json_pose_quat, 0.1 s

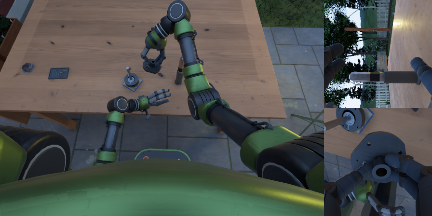R 556 65 216, -21 19 -96, 26 -93 -25, 16, tips 0 -15 143, 12 18 145, -12 18 146. L 415 -9 131, 33 -94 1, 8 2 -100, 95, tips 0 57 146, 12 -55 147, -12 -55 147. Base. Camera 90 3 825, 36 1 -93, 3 -100 0
{"right": {"position": [0.556, 0.065, 0.216], "rotation": [0.113, -0.979, -0.143, 0.092], "gripper": 0.016, "thumb": [0.000, -0.015, 0.143], "index": [0.012, 0.018, 0.145], "middle": [-0.012, 0.018, 0.146]}, "left": {"position": [0.415, -0.009, 0.131], "rotation": [0.148, -0.087, 0.699, -0.695], "gripper": 0.095, "thumb": [0.000, 0.057, 0.146], "index": [0.012, -0.055, 0.147], "middle": [-0.012, -0.055, 0.147]}, "base": [0.000, 0.000, 0.000]}

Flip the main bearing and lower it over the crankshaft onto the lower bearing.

{"right": {"position": [0.589, 0.109, 0.203], "rotation": [0.035, -0.974, -0.223, 0.026], "gripper": 0.001, "thumb": [0.000, 0.000, 0.136], "index": [0.012, 0.005, 0.141], "middle": [-0.012, 0.004, 0.140]}, "left": {"rotation": [0.149, -0.087, 0.698, -0.695], "thumb": [0.000, 0.057, 0.145], "index": [0.012, -0.056, 0.147], "middle": [-0.012, -0.056, 0.147]}}
